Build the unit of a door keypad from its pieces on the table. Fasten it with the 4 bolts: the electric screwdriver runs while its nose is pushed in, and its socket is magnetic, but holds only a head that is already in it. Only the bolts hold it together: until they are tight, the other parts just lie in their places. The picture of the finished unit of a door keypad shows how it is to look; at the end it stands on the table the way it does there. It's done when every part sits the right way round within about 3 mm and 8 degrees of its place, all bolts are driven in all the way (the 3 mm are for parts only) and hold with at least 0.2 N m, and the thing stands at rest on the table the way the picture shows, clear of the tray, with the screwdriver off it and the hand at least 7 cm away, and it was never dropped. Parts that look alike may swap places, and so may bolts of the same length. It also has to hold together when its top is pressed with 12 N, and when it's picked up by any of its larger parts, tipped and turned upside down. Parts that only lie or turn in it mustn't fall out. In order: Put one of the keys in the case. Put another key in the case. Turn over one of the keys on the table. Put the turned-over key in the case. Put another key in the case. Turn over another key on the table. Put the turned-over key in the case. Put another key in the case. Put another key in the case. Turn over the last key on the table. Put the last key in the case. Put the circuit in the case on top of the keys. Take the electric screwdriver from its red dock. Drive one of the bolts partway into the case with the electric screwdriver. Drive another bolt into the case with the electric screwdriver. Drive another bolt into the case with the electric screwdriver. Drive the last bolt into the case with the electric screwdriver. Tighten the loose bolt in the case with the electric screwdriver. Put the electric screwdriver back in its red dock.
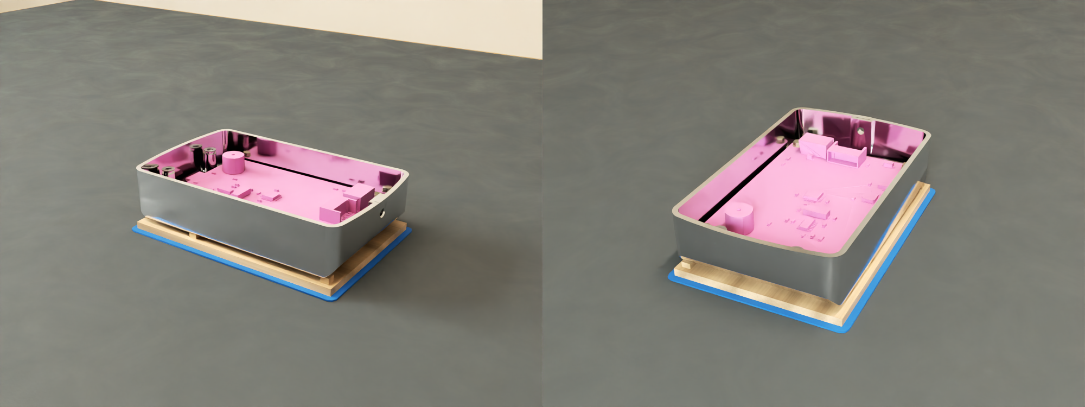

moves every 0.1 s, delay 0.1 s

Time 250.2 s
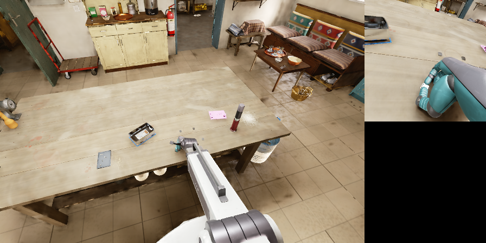C548 R494729402463593497511508599000t519534603i519557603m507532574r492529567l483531559e518669354

Rm500500497
hold
Rt498502499i501495498m500500499r500500497
hold
hold
R500503501
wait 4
R500502501
R500501501500500501500
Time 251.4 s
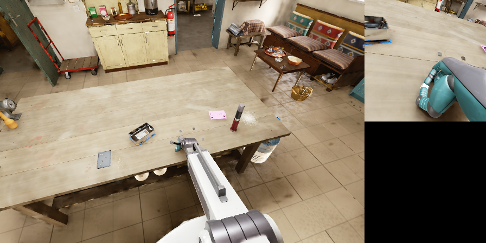C548 R494729402463593497511508599000t519534603i519557604m507532572r492529565l483531558e518669354

R500500501
R500499501i501495497
R500499501500499499500
R500498502500499498500
R500498502500498496500
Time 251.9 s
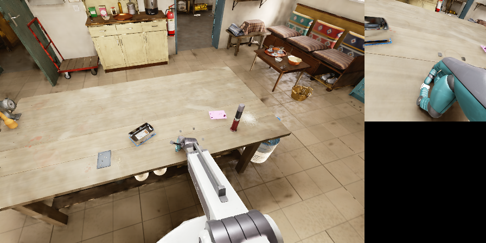C548 R494728402463593496511508599000t517534604i519557604m507532572r492529565l483531558e518669354

R500499501500496494500
R500499501499495492500
R501499501499495491500
R500498501499496491500t500502498
R500499501499495492500
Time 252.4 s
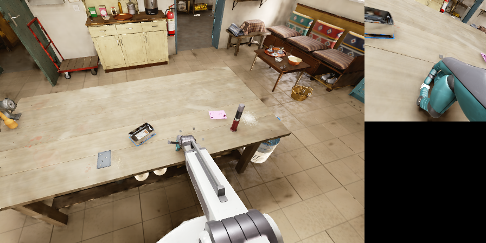C548 R494727402475597494505508600000t517534604i519557604m507532572r492529565l483531558e515666355

R500499501499495492500
R500499502500495491500
R499499501500496491500
R499499501500495492500
R500499501501495492500
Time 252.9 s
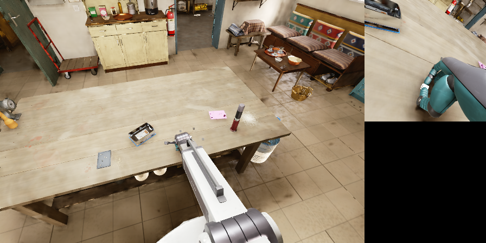C548 R494727402491599492498508600000t518534604i519557604m507532572r492529565l483531558e511664357

R501499501501495491500
R500499501500496491500
R499499501500496492500
R500500501500495492500
R501500501501495492500
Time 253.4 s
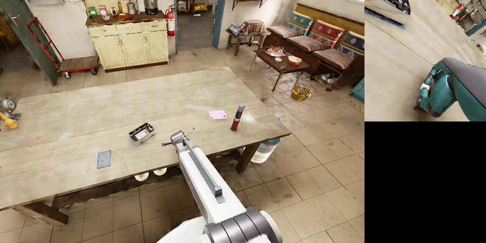C548 R495726403507599492491508599000t518534604i519557604m507532572r492529565l483531558e506663357

R500499501501495491500
R500499500502495491500
R500499501502495492500
R500500501502495492500
R500500501502496492500
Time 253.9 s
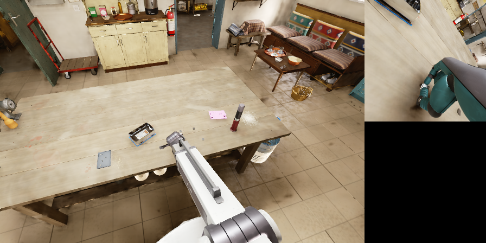C548 R496725403524597497482507598000t518534604i519557604m507532572r492529565l483531558e501663356

R500500500502496492500
R500499500501495492500
R500500500501495491500
R500500501502495491500t500502498
R500500501502495492500
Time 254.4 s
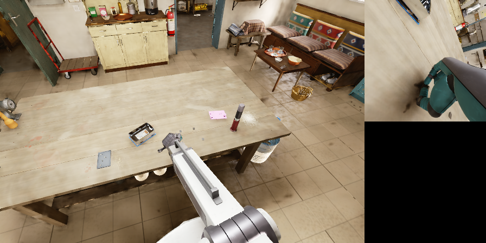C548 R496725403539592503475508597000t518534604i519557604m507532572r492529565l483531558e497665355

R500499501502495492500
R500500501503496492500
R501500501503496492500
R501500500503495492500
R500500500503495492500
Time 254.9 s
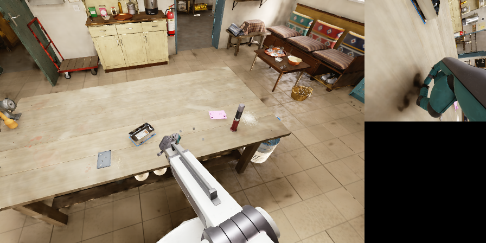C547 R494720399552585511468507594000t518534604i519557604m507532572r492529565l483531558e491662348

R500501501503495493500
R500501501503495493500
R500500500504495492500i501496498
R501500500504496492500
R501501501504496492500
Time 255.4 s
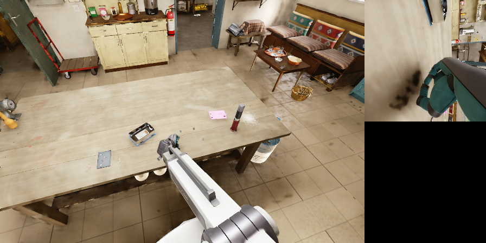C548 R497724404562576521461506592000t518534604i520557604m507532572r492529565l483531558e491670349

R501502501504495493500i500495497
R500502500504495493500
R500501500504495493500i500496497
R500501501504495492500
R501502501504495493500
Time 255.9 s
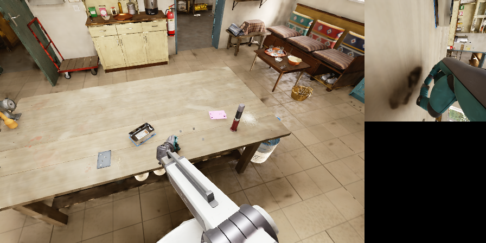C547 R494719400568566531454505589000t518534604i519557604m507532572r492529565l483531558e487669342

R501502501505496493500
R501502500505496493500
R500502500504495493500
R498502499503496495500
R496503497502498497500i501495498
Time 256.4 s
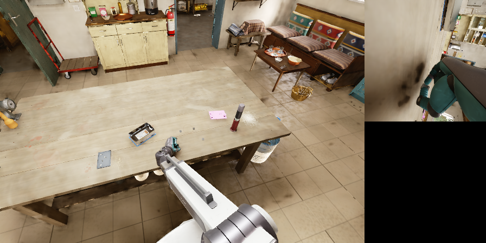C547 R494720400573554542447504585000t518534604i519557604m507532572r492529565l483531558e486674338

R494504495
R493504494i501496498
R491503494t500501499i500498499r500500499
R490502493t500501500i500500499r500500501l500500499
R489500493t500499500r499500500l500500499
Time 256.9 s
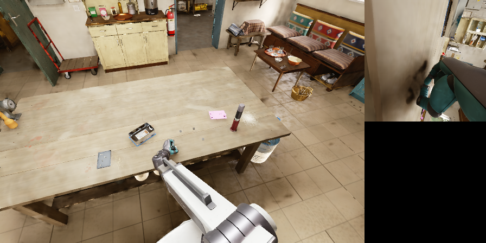C547 R490721397573552544447504584000t518535604i519557604m507532572r492529565l483531558e483676335

R489498493t500499500r500500499l500500501
R490494494r500500499l500500501
R492490495t500498500i499505501m500500504r500500503l500500504
R494489497t500494501i499508502m500500507r499501506l500501505
R497490498t499493501i498509502m500503510l500501508
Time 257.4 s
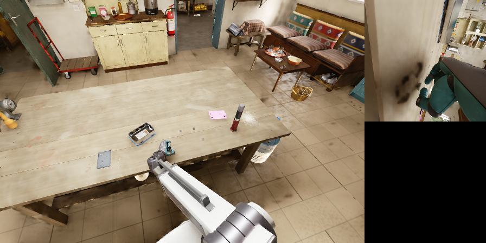C547 R485718393573552544447504584000t518533604i519560604m507532574r492529567l482531560e479674332

R499494500t499496500i499506501l500500504
Rt500499499m499502506r500501503l500501504
Rt500501499m499501503r500501503l500500505
Rm500501503r500501503
Rm500501502r500501503l500501504
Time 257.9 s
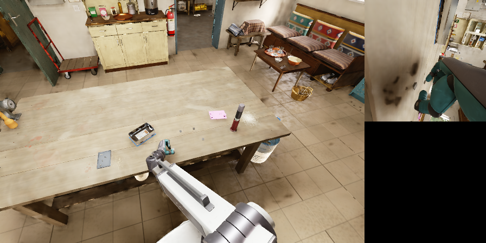C547 R484716393573552544447504585008t517528604i518567605m506536586r491531576l482532569e478672331

Rm500501502
R501499501499500500500r500500501
R502498502497501502500
R503496504495503504500
R504494506492504507500
R504492509489504510500
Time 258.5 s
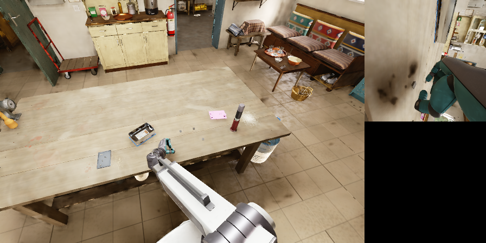C547 R485715393572559537449507586009t517528604i518567605m506536586r492531578l481533570e479667335

R505492510487504513500
R506492511487504514500
R506494511488504515500
R506495511488503516500
R506497511489502517500
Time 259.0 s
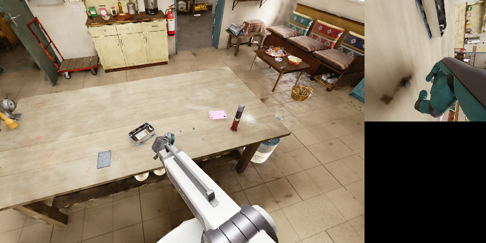C547 R487712397558580518452514587009t517528604i518567605m506536587r492531578l481533570e485657344

R506499511491501517500
R506500511492501518500
R507502511493500519500
R507503511494500519500
R506505511496501519500
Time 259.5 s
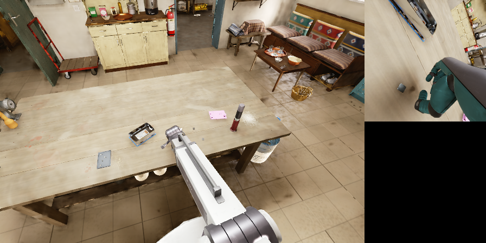C548 R492718406530595504449512585009t517528604i518567605m506536587r492531578l481533570e501657359

R506507511497501519500
R506508509498501517500
R504507507499501513500
R502505505500501508500
R501503503500501504500
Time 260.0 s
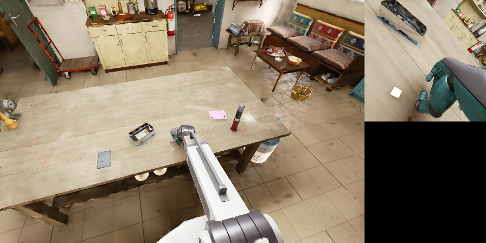C548 R493721411502600500448501585009t517528604i518567605m506536587r492531578l481533570e514661365

hold
hold
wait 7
R501500500
hold
hold
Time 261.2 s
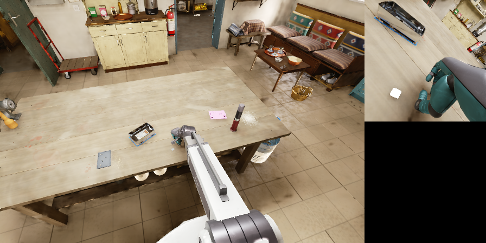C548 R493722411500600500448500586009t517528604i518567605m506536587r492531578l481533570e516662366

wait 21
R500500500
R498498495500498500500
R497497488500496500500
R495501479500494500500
R494506475499493500500
R494510479499493500500
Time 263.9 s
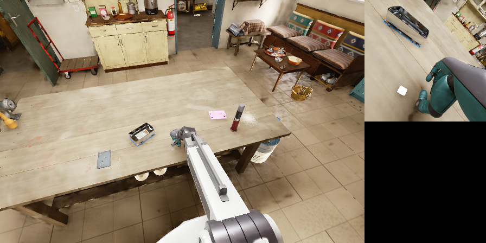C548 R491722404500600500443500582009t517528604i518567605m506536587r492531578l481533570e516662359

R496511487
R499508494500498500500
R500503499
hold
hold
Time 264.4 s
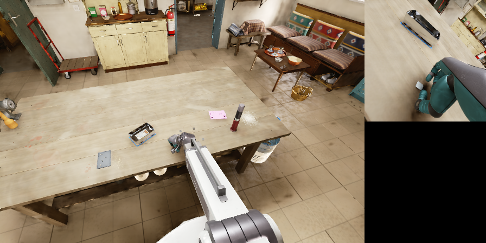C548 R490725399500600500438500579009t517528604i518567605m506536587r492531578l481533570e515664357

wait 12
R500502500
R498505499500502500500
R497507498500504500500
R497508498
R498507499
